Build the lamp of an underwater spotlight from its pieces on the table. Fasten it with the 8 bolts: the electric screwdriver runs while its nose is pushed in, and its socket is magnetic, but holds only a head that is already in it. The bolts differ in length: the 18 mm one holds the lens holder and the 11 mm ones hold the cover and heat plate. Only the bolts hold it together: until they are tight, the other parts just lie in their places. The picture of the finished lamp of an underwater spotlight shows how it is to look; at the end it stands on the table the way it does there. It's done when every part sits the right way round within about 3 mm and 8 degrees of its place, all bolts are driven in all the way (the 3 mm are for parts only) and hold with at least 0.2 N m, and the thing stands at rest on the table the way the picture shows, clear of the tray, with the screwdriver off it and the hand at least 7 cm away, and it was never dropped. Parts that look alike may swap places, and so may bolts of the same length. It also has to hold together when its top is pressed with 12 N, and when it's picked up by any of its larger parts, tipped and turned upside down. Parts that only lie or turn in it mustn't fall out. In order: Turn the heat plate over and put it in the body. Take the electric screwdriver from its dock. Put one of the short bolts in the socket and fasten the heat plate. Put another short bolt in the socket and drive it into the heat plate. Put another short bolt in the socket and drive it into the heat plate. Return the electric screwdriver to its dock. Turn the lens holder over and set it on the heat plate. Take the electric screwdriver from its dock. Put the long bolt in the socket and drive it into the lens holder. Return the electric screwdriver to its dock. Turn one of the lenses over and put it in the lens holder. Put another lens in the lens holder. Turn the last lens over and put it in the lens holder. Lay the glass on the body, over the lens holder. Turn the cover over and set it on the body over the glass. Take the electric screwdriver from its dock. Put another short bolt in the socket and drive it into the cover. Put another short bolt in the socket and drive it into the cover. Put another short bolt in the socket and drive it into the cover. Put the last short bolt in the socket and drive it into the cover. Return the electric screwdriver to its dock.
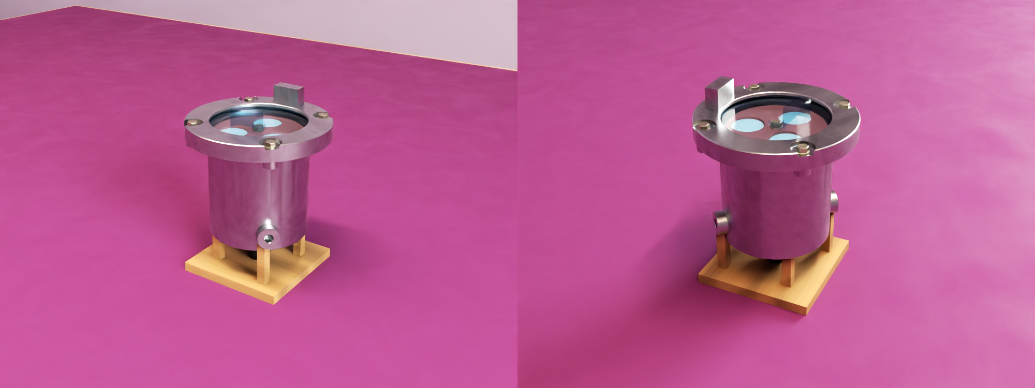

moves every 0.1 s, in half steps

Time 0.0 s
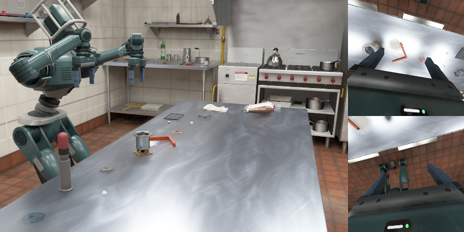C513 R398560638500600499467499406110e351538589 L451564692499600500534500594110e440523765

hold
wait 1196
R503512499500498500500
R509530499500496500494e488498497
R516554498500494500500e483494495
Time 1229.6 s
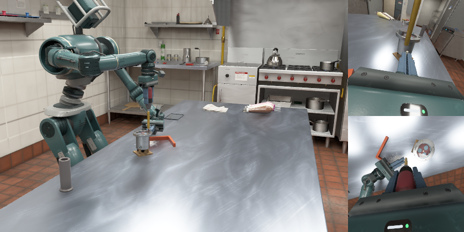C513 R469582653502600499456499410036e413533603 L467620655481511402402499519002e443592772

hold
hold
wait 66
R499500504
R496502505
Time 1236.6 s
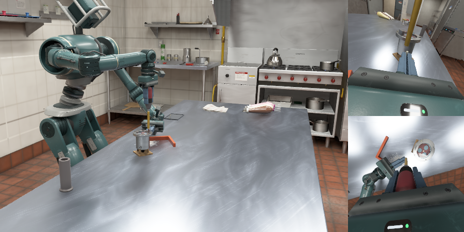C513 R468582654502600499456499410036e413533603 L467620654481511402402499519002e443592771

R495506507
R496508505
R496508505
R496506505
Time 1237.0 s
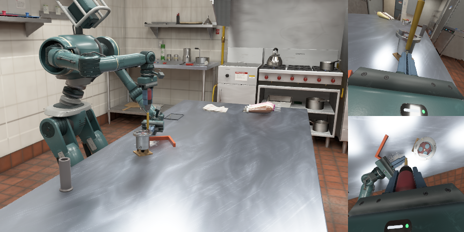C513 R468584655501600498456499410036e413534603 L467620654481511402402499519002e443592771

R499506504 L500498500
R499504502
hold
R499500502
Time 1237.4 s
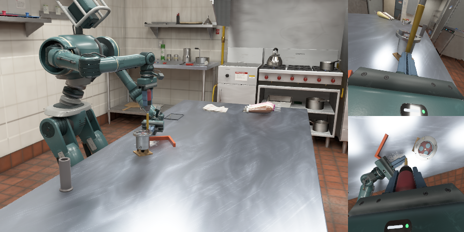C513 R467585655502600498456499410036e413535603 L467620654481511402402499519002e443592771

R502500501
hold
R500500500
R497500501
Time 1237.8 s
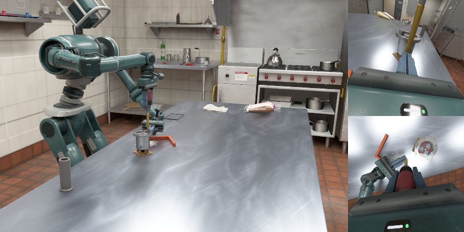C513 R468585655502600498456499410036e413535603 L467620654481511402402499519002e443592771

hold
R500502500
R500504500
R501506503
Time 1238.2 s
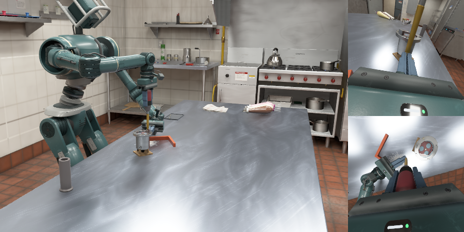C513 R468585655502600499456500410036e413535603 L467620654481512403402499519002e443592771

R499508502
R499510502
R500512500
R500512500
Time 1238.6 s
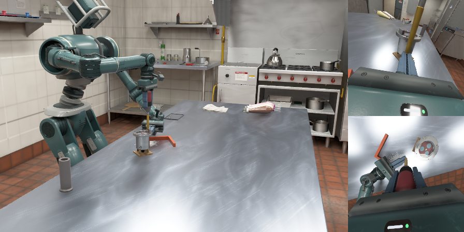C513 R468587655501600498456499410036e413535603 L467620654481512403402499519002e443592771

R499512502
R499510502
R499512502
R498512499 L499494497498500499505
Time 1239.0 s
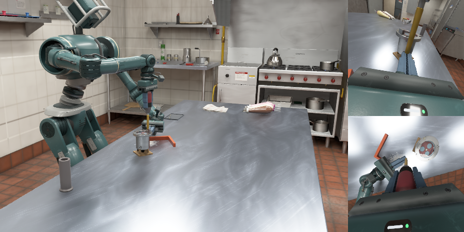C513 R468588656502600498456499410036e413536604 L467621655481512403402499519003e443592771

R500498500500500500500 L500498500500500500500
R500496500
R499500502
hold
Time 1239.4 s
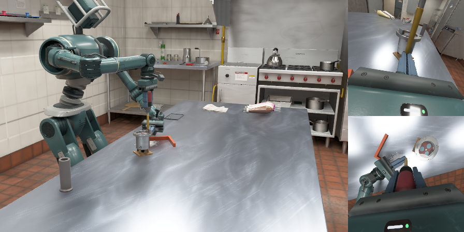C513 R468587656501600498456499410036e413535604 L467620655481513403402499519002e444592772

hold
hold
hold
hold
hold
hold
L500498500
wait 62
L500498500498500499514
L500498500498500499512
